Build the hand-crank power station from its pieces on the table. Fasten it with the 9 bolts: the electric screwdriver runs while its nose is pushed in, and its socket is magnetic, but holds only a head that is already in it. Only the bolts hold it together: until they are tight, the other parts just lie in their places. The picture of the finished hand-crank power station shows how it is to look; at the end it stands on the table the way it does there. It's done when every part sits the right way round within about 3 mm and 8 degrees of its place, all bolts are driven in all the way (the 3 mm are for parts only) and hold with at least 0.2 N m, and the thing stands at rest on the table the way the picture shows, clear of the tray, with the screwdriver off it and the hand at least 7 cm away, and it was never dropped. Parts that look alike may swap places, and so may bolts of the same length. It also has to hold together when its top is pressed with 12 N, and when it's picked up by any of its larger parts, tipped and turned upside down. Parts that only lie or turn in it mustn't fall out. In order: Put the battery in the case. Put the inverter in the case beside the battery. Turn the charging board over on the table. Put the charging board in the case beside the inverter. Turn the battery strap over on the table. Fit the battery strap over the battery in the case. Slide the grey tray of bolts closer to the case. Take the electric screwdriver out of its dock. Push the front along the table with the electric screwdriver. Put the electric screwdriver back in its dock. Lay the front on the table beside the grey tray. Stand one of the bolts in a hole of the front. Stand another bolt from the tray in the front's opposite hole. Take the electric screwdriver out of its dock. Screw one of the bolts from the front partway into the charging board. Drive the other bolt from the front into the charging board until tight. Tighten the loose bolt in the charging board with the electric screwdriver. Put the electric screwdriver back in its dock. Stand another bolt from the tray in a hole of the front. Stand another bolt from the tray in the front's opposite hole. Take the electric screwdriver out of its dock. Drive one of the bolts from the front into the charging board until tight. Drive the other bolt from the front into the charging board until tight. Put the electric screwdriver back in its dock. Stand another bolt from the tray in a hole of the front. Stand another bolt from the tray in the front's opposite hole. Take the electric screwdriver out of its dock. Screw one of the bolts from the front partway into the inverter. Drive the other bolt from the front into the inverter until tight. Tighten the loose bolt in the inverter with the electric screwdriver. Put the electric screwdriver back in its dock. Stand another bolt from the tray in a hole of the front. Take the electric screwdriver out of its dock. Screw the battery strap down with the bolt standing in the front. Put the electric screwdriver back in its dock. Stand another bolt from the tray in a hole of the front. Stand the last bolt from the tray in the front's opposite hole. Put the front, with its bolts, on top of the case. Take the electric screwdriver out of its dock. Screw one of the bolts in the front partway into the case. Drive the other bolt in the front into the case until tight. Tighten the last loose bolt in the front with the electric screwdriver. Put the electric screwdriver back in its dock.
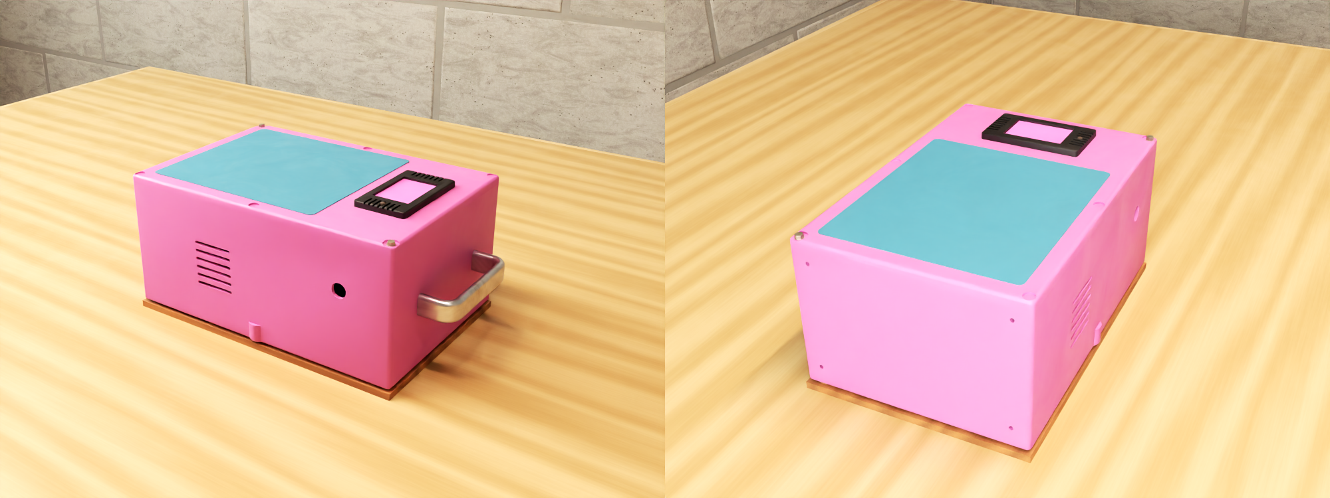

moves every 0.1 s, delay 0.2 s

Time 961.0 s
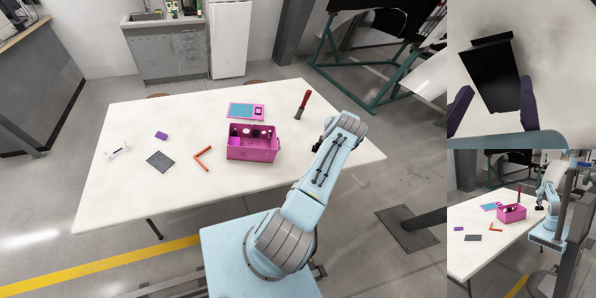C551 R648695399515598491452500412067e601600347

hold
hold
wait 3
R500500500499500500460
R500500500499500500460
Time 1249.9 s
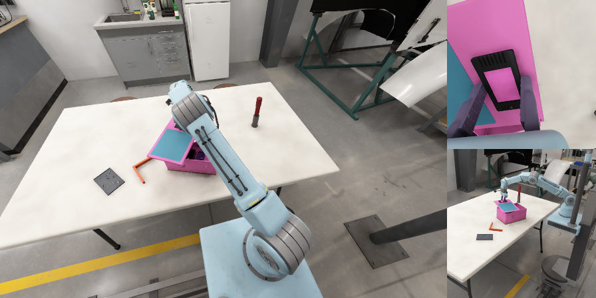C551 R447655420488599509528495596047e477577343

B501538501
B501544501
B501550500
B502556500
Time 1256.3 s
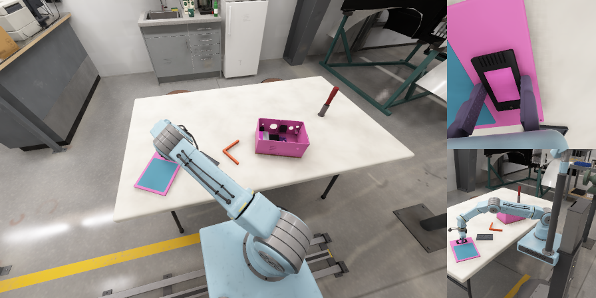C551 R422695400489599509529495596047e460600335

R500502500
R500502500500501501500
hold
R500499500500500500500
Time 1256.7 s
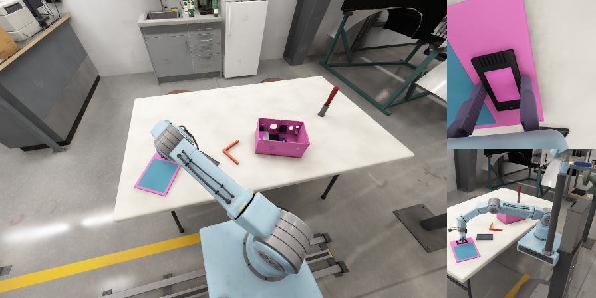C551 R421695400488599508529495596047e460600336

hold
hold
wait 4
R500500500500500500514
R500500500501501500509
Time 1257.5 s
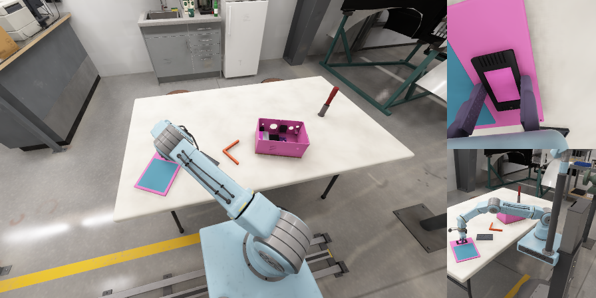C551 R422695400489599508529495596047e460600335

hold
hold
hold
R500498500
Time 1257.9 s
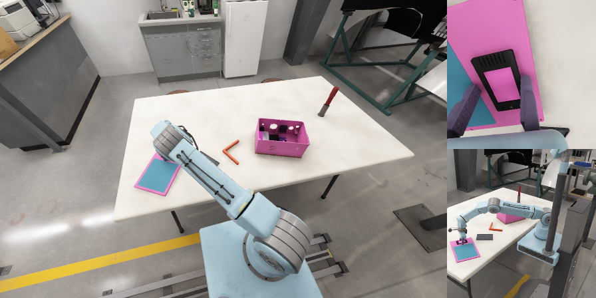C551 R421695400489599509529494595057e460600335

R501495501
R501491500
R502488499
R502485499
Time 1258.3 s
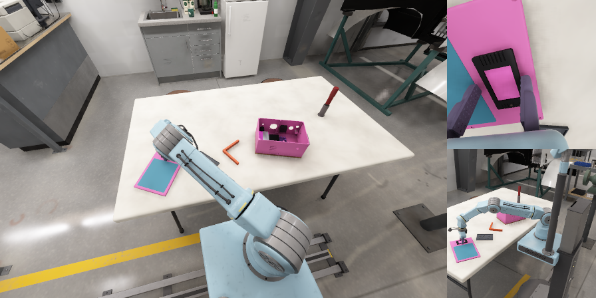C551 R422693400489599509529494595057e460598335

R502484499
R502490499
hold
hold
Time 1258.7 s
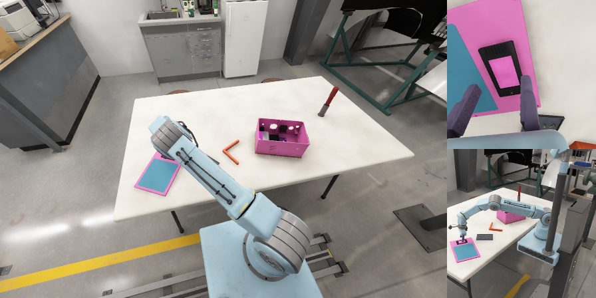C551 R423687400488599509529494595057e461593334

R500500500
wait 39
R503499498500499500495
R510497491499498501500
R518495481499496502486
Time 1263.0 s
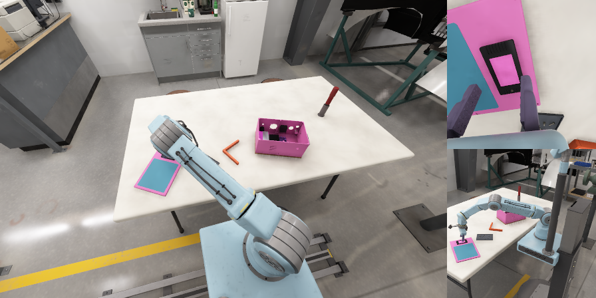C551 R423687399489599509529494595057e461593334

R526492472499494503500
R532490465499493503477
R537488463499493503500
R537487463499493504483
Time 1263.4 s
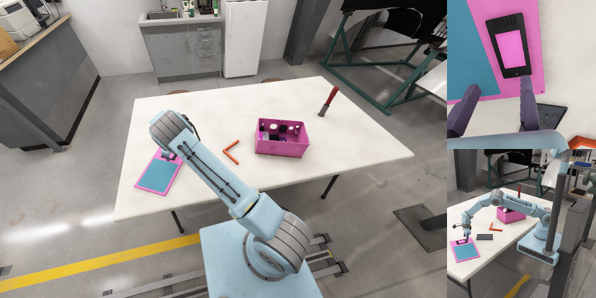C551 R434684388484598507521496598041e467577332

R537487463499493504500
R537487463499493503493
R535489464499493503500
R530491468499494503497
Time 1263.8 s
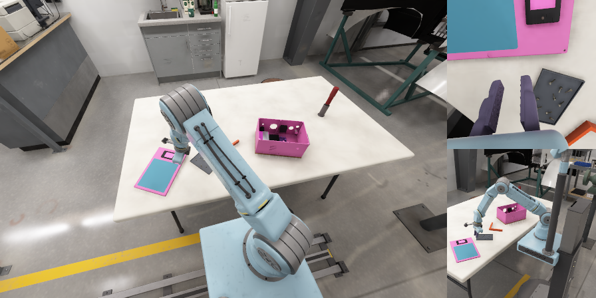C551 R447679374479598505512498599020e482559333

R523493476499495503500
R515495483499497502500
R508497492
hold
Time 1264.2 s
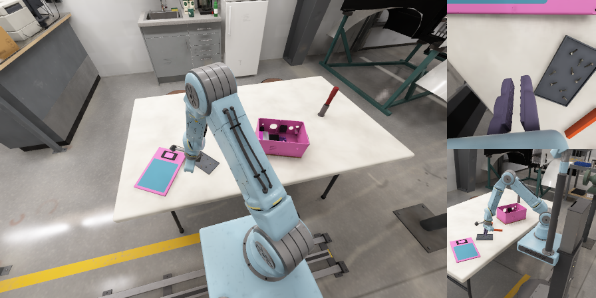C551 R459676362474597502504499600011e496552336

hold
hold
R500500500500499500500
hold
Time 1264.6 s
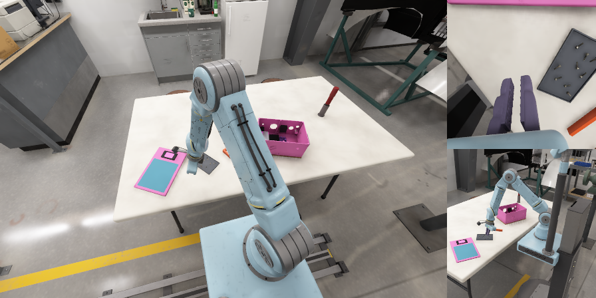C551 R460675360474597502504499600011e497551336

hold
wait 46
R501497501500501500500
R505487502501502500500
R514483508502505500500
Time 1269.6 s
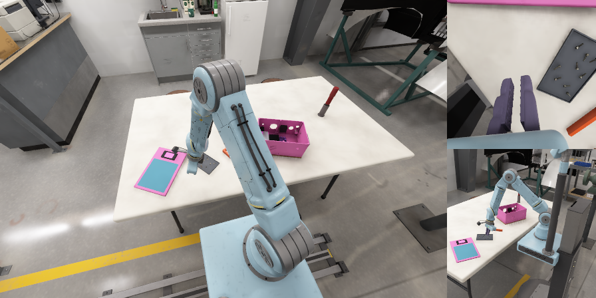C551 R461675361474597502503499600011e497551336

R526489519505512501500
R535499529507518502500
R536505531507519503500
R534509530507519503500e552513530
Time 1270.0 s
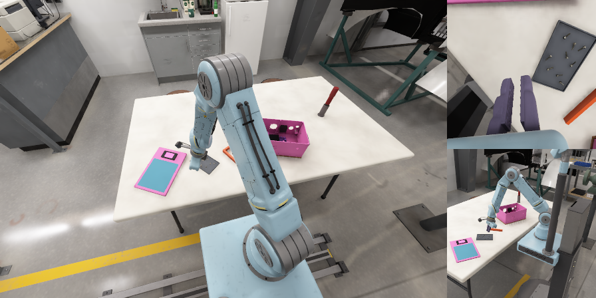C551 R471670368474596513520493598011e507547337

R531511530509520505500e554519530
R529512530511523508500
R519511525511525510500
R507512517511526512500
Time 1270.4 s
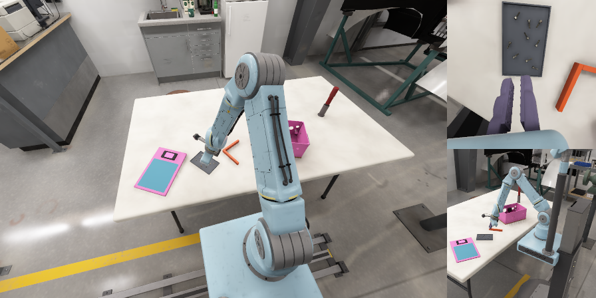C551 R483674379474592530545484588011e531555350

R490512505511524513500e517539524
R478510496511523514500
R469509489511521514500
R463510484511519516500
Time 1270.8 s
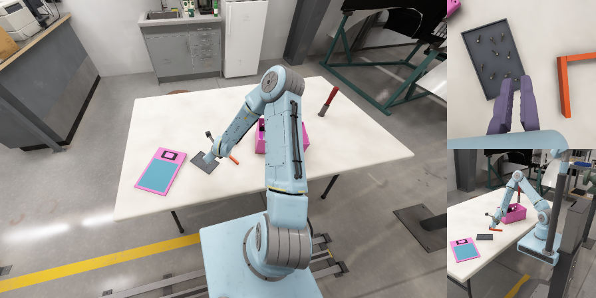C551 R484679385474581553577483562011e539571360

R461513484510517516500e466550519
R465518495508513513500e477557517
R473522506506509509500e494560515
R485522512e506551511
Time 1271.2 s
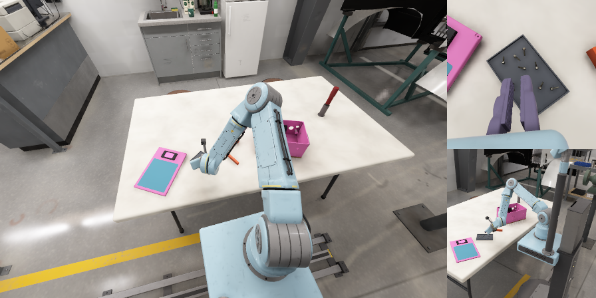C551 R469684380475566571593495537011e529592368

R493518511
R497510506
hold
hold
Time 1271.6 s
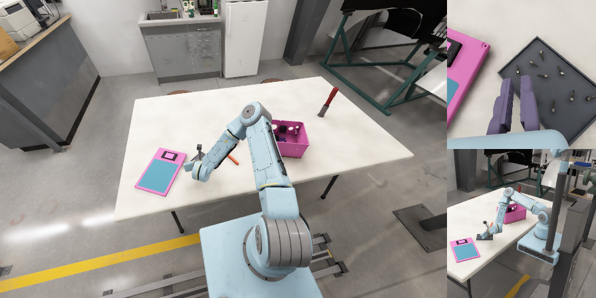C551 R463693384476561575595499531011e530607371

R500500500500500500500
hold
hold
hold
hold
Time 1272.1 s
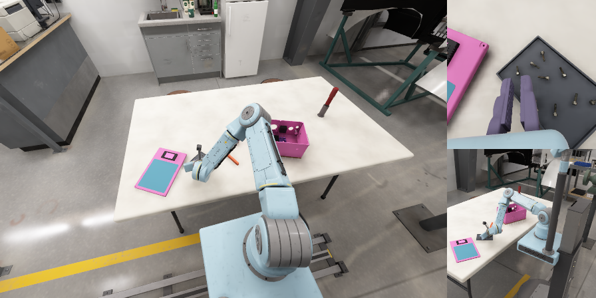C551 R463693384476561575595499531011e530607371

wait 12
R499502501
R498503503
R497504504500499500500
R498504504
R498504504500499500500
R497503504500499500500
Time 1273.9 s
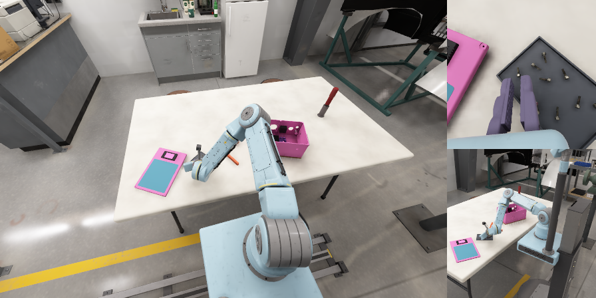C551 R462695386475561575595499532011e530608371

R498503505500499500500
R498503505500499500500
R499503505500499500500
R498503504500499500500
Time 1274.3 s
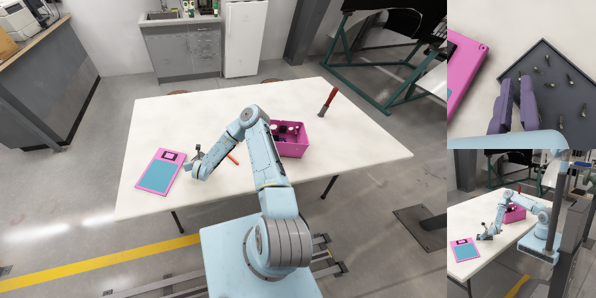C551 R461696388474561575594499533011e530609371

R499503504500499500500
R499504503
R499505502
R499505501
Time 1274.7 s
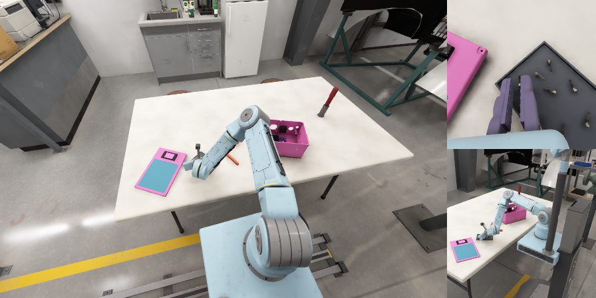C551 R460698390473561574594499535011e530610371

R500503500
R501502500
R500502500
R500500500
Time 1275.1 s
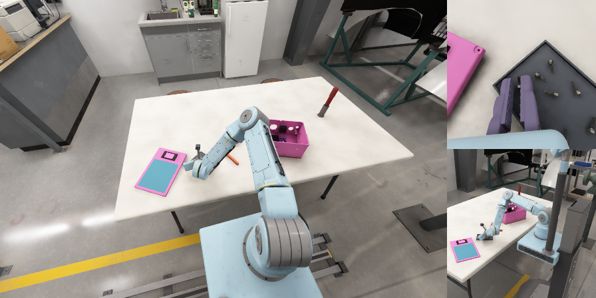C551 R460699390473561574594499535011e529611372

hold
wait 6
R500500500500500500489
hold
hold
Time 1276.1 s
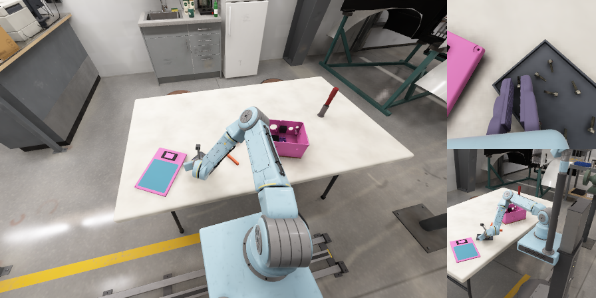C551 R460699390473561574594499535011e529611372

hold
hold
hold
hold
